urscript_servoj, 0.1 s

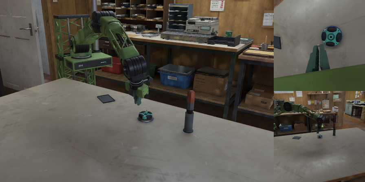R joints 10 66 50 11 82 -117, 1065 -123 78, -26 25 -93, 94 27 -19, 6. Torso joints 607. Base. Camera 2042 -806 599, -77 53 -35, 57 82 0
servoj([0.1681, 1.1566, 0.8660, 0.1997, 1.4379, -2.0485])
rq_move(240)
set_torso([0.607])
set_base([0.000, 0.000, 0.0000])

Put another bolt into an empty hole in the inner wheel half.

servoj([0.1810, 1.2371, 0.6895, 0.3023, 1.5152, -2.1806])
rq_move(255)
